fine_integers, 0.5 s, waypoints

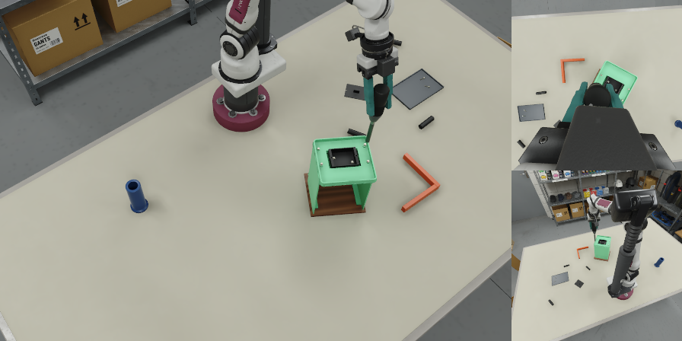R 409 90 1110, 35 -6 -94, -17 -98 0, 35. Camera 899 -643 2135, -43 33 -84, 61 79 0
40938,8955,110965,30465,-2659,5553,3522

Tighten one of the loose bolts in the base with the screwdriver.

40665,8995,109654,30458,-2654,5545,0
